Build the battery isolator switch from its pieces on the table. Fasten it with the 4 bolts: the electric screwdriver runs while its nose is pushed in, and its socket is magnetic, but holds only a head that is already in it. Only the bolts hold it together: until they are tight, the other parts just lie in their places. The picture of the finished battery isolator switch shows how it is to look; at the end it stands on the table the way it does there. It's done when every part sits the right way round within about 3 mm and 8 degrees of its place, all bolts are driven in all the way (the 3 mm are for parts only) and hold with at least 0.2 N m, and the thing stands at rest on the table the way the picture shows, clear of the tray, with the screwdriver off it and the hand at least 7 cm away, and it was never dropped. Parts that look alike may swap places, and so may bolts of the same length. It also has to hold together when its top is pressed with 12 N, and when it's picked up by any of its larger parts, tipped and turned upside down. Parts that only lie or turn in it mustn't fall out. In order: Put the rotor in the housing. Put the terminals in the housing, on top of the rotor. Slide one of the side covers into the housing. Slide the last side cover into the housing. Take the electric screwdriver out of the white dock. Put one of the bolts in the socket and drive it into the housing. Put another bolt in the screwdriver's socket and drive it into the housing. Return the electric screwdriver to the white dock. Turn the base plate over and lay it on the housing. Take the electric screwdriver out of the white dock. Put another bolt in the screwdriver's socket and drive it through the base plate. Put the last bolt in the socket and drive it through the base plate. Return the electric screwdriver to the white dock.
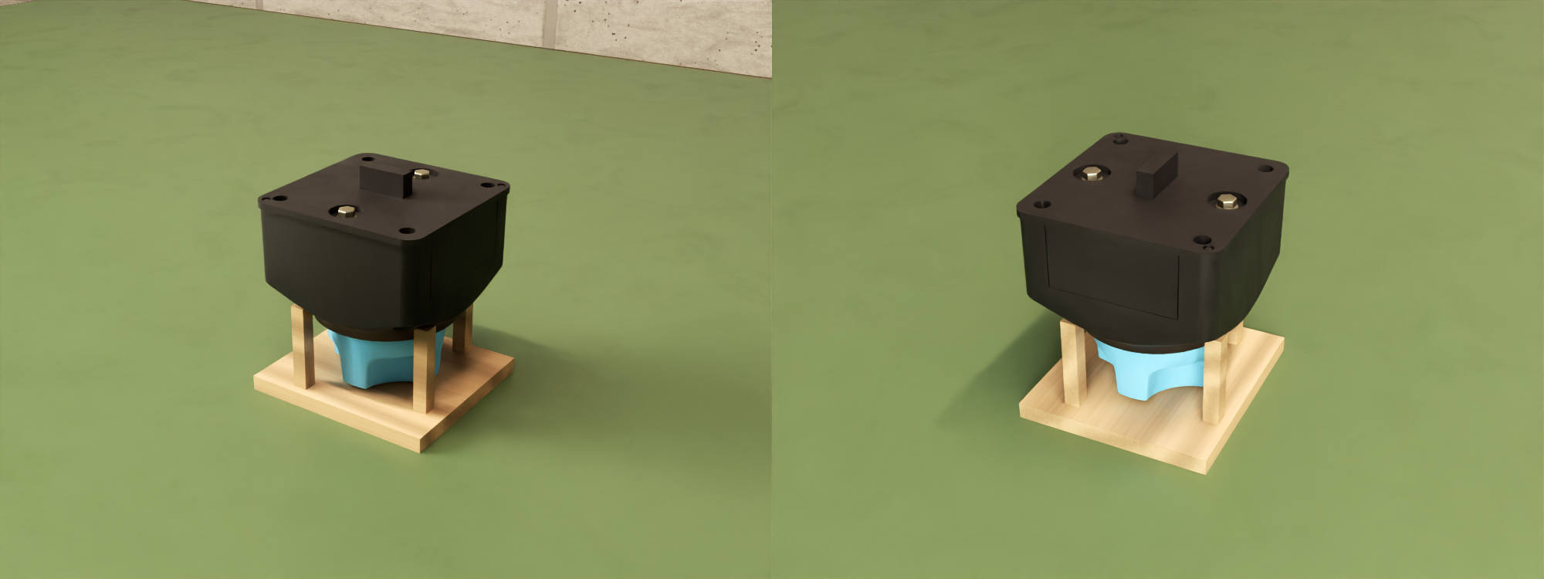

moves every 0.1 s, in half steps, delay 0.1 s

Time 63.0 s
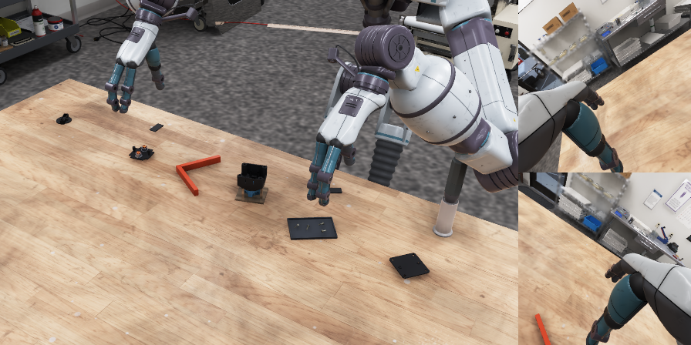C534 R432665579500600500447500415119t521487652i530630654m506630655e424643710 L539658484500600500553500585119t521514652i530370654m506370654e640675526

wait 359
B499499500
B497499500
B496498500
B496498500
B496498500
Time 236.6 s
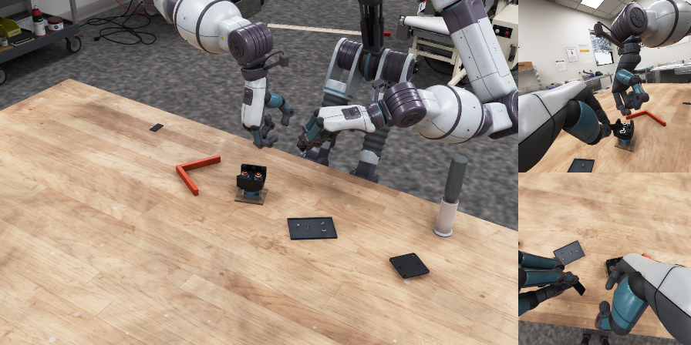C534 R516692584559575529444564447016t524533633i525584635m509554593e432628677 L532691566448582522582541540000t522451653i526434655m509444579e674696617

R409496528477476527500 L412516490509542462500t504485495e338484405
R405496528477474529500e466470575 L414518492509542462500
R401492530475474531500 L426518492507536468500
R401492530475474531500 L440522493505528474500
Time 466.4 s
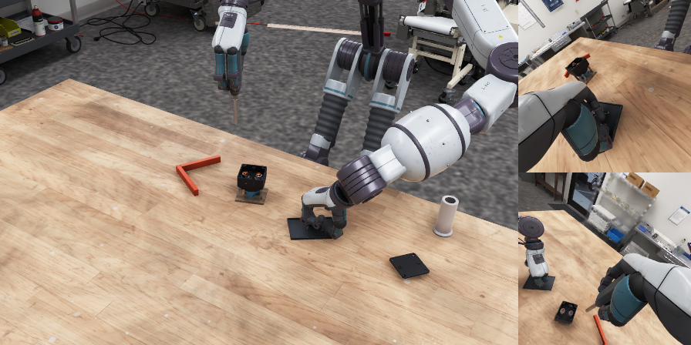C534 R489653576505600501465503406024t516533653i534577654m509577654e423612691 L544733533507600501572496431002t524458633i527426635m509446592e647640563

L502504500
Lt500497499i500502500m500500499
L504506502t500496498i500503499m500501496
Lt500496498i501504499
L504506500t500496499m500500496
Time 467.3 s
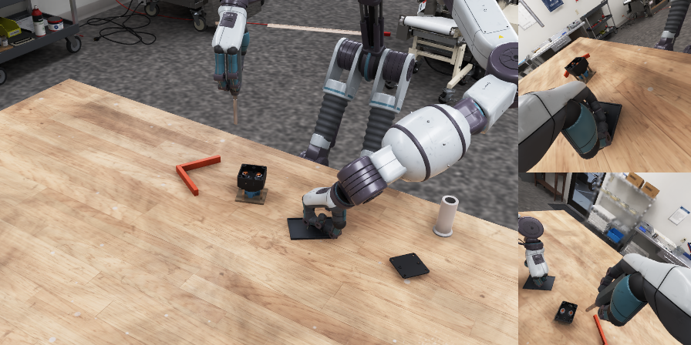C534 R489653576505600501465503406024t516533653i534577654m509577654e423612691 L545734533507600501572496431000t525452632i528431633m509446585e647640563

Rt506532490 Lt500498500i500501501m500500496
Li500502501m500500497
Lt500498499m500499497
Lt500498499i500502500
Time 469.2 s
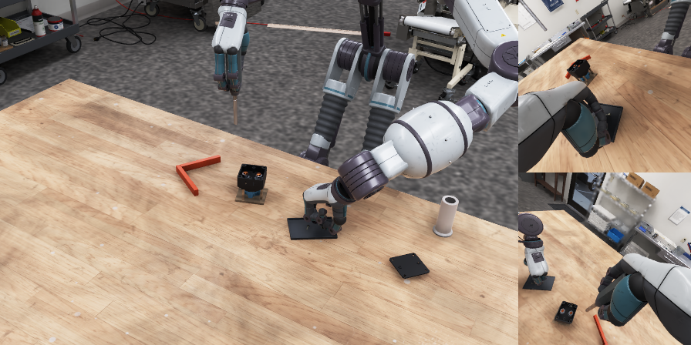C534 R489653576505600501465503406024t516533653i534577654m509577654e423612691 L545730533507600501572495431000t524450632i528433634m509445583e648638563

L500484500t501496498i501503498m500500498
Lm500499498
Lm500499497
Lt500498499i500502499m500500499
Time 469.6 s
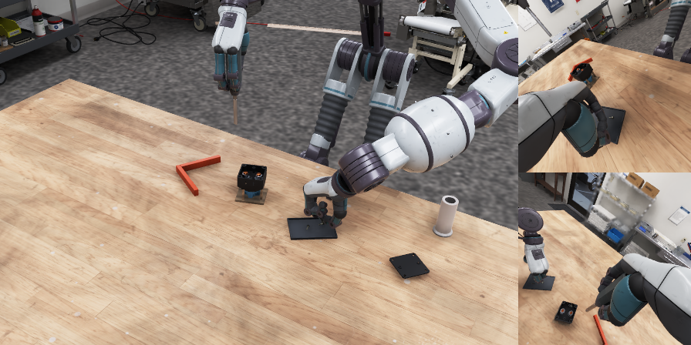C534 R489653576505600501465503406024t515533653i534577654m509577654e423612691 L545726533507600501572495431000t524450632i528434634m509445581e649637563

Lm500501501
Lm500501502
Lm500500502
Lm500500502
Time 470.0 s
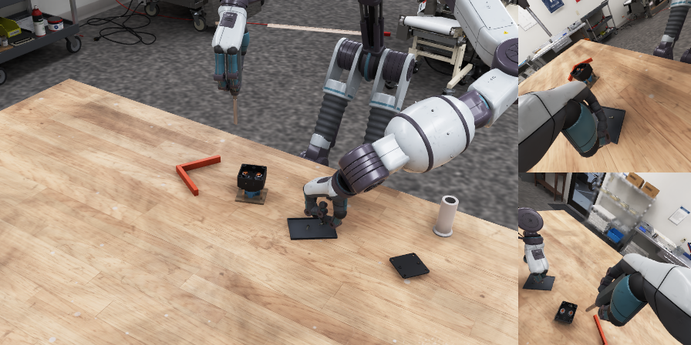C534 R489653576505600501465503406024t515533653i534577654m509577654e423612691 L545726533507600501572495431000t524450632i528434634m509445581e649637563

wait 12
Lt501498499
hold
hold
hold
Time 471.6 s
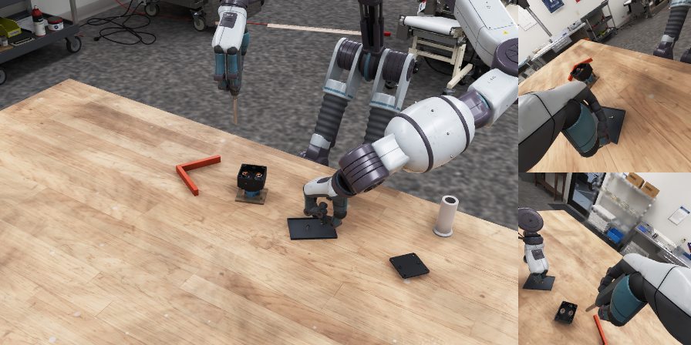C534 R489653576505600501465503406024t515533653i534577654m509577654e423612691 L545726533507600501572495431000t524450632i528434634m509445583e649637563

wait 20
L500496500
L500492502498500502500
L496482508494500504500e514484500
L488472518490498506500
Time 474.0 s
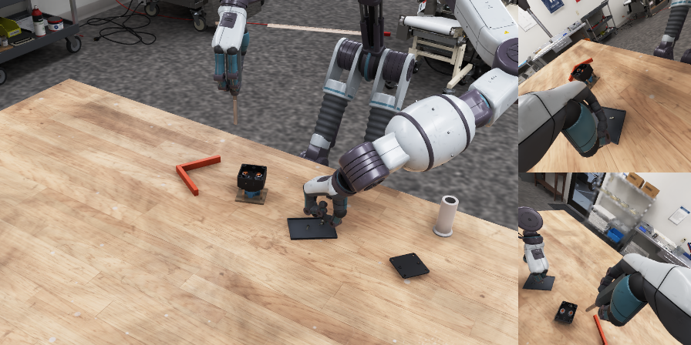C534 R488653576505600501465503406024t515533653i534577654m509577654e423612691 L545725533506600500572495431000t524450632i528434634m509445583e650637563

L471460531482494512500
L455456549474490519500
L441448559469488525500e550476507
L435446569465488529500
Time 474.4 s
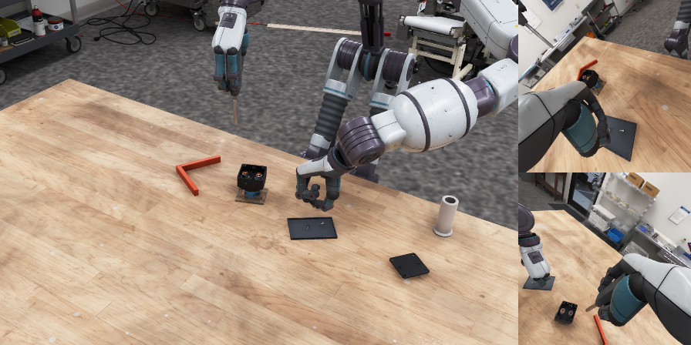C534 R489654576505600501465503406024t515533653i534577654m509577654e423612691 L537718540498599486576492435000t524450632i528434634m509445583e656633563

L435448569463488531500
L441452565465488529500e522482504
L447454561469490527500
L449462561471492525500
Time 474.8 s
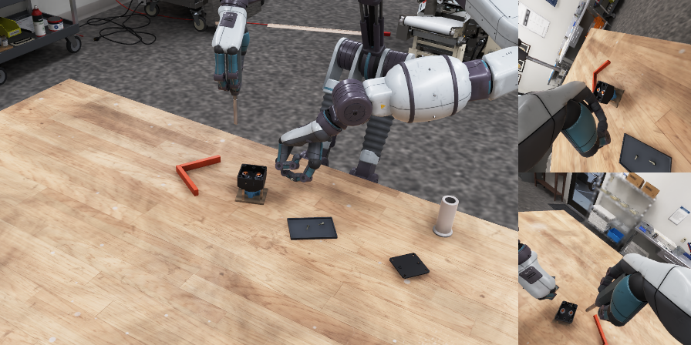C534 R489653576505600501465503406024t515533653i534577654m509577654e423612691 L524707552482590460583492445000t525450632i528434634m509445583e663628564

L447472559471492525500
L445476557469490527500e486568512
L443480559467490527500
L441482563465488527500
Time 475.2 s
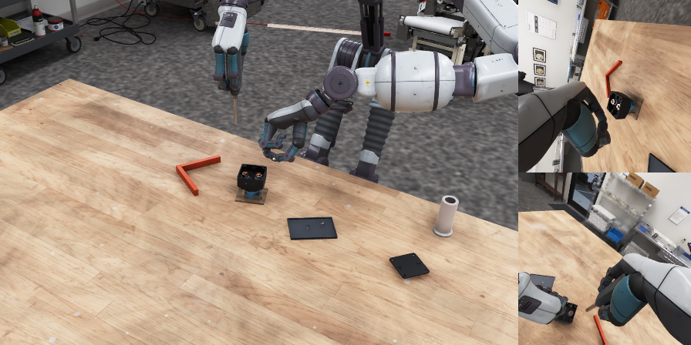C534 R489653576505600501465503406024t515533653i534577654m509577654e423612691 L514701562473578444587495450000t525450632i528434634m509445583e661636566

L433482565463488529500
L429488570459486531500
R500498500500498500500 L424490574455484533500e427642566
R498498500 L422492576455484535500
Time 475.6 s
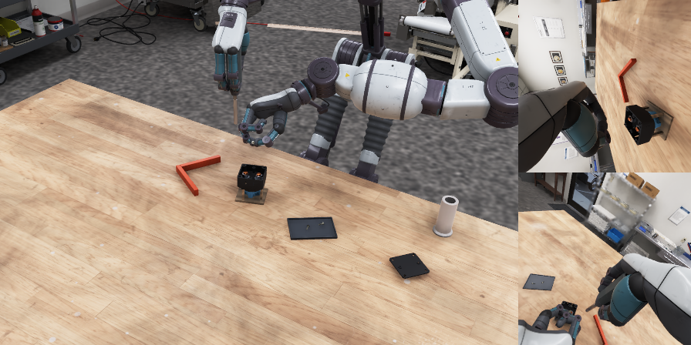C534 R489653576505600501465503406024t515533653i534577654m509577654e423612691 L501697574465556425591501458000t525450632i528434634m509445583e652659572

L428492574457486533500e420624580
R498500502 L437498565461486529500
L453496547470490521500
R500494500 L469500531480494514500
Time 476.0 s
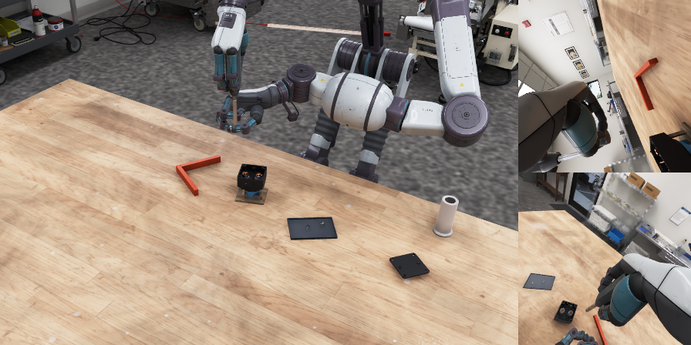C534 R488654576505600501466503406024t515533653i534577654m509577654e423612691 L486694588465525410594510466000t525449632i528434634m509445583e636683587

L484502514488496508500
L494502506
hold
Lt500498499
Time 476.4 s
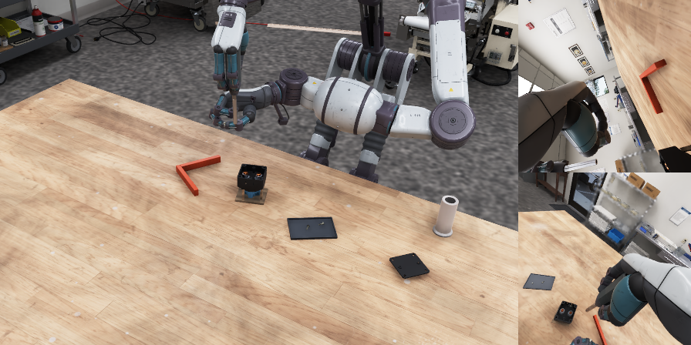C534 R488653576505600501466503406024t515533653i534577654m509577654e423612691 L482693592467514407594514468000t525449632i528434634m509445583e631690593

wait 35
Ri497487496
hold
hold
hold
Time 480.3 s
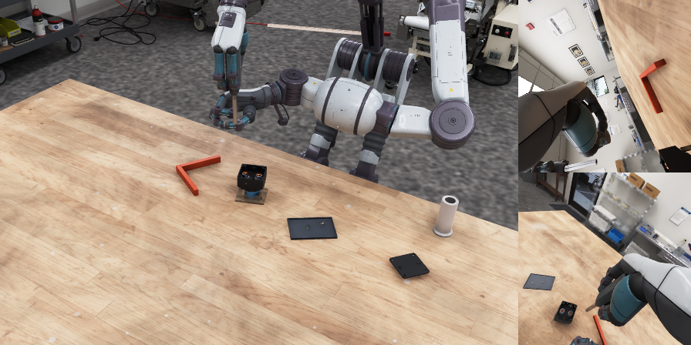C534 R488653576505600501466503406025t515533653i534578654m509577654e423612691 L482693592467514407594513468000t525449632i528434634m509445583e631690593

hold
hold
hold
hold
hold
hold
hold
Rt505532489
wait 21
Rm499483492
hold
hold
hold
hold
hold
hold
hold
hold
hold
hold
hold
hold
hold
hold
hold
hold
Lt499498499
hold
hold
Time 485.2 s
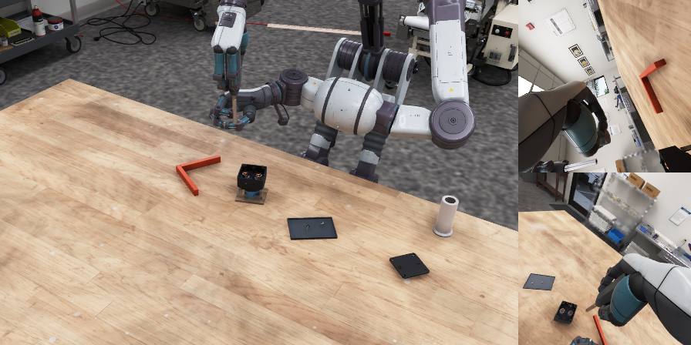C534 R488653576505600501466503406024t515533653i534578654m508577654e423612691 L482693592467514407594513468000t525449632i528434634m509445583e631690593

Rt505532490 Lt500498499
hold
hold
hold
R498496504500496500500
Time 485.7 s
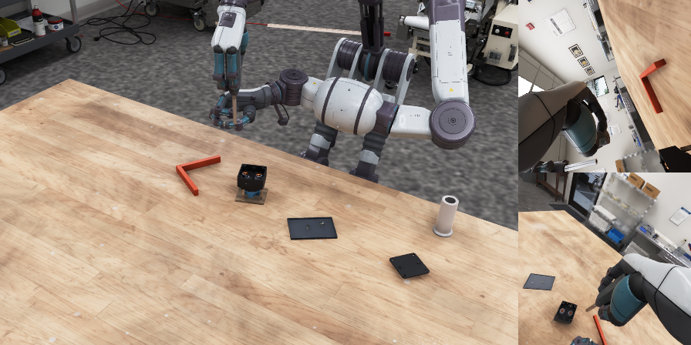C534 R488653576505600501466503406024t515533653i534578654m508577654e423612691 L482693592467514407594513468000t524449632i528434634m509445583e631690593

R494496512498492500500
R487498524498484500500
R477500537498474500500i498486495
R469498547500466500500e480496578
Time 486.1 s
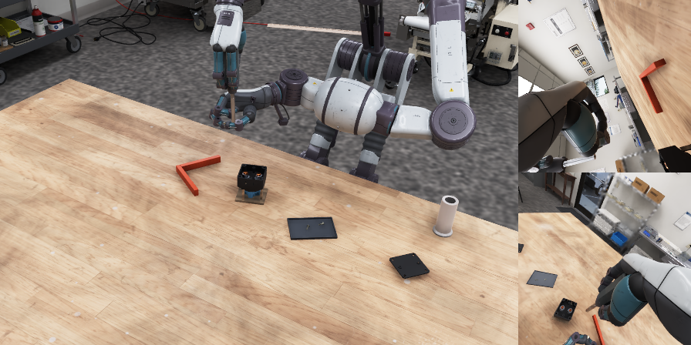C534 R487653578505600501471502404024t515533653i534578654m508577654e422612695 L482693592467514407594513468000t524449632i528434634m509445583e631690593

R467498553498462498500 Lt501498499
R471500547498466498500
R479510536500472498500i497487496
R488514520500482500500
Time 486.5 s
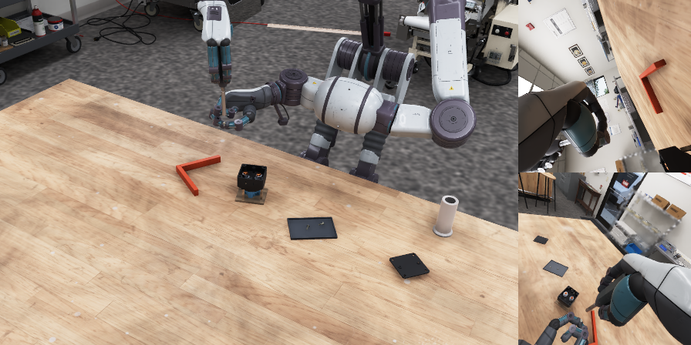C534 R481654588504600501496501400024t515533653i535577654m508577654e418612711 L482693592467514407594513468000t524449632i528434634m509445583e631689593

R496520510500492500500
R502520504
R502512504
R500504502
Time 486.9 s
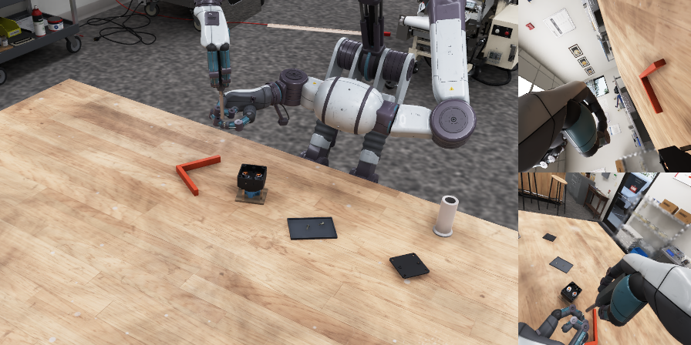C534 R480658591504600501504501400024t515533653i535578654m508577654e417614716 L482693592467514407594513468000t524449632i528434634m509445583e631689593

hold
Ri497486495
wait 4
R500498500500498500500
hold
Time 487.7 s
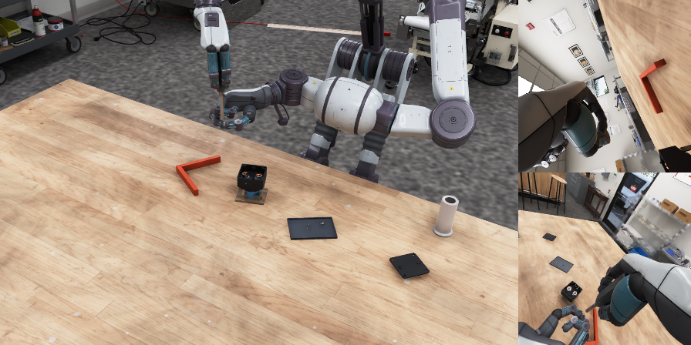C534 R479659591505600501504501400024t515533653i534578654m508577654e417614716 L482693592467514407594513468000t524449632i528434634m509445583e631689593

hold
hold
hold
hold
Li500501500
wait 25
Lt501497499
hold
hold
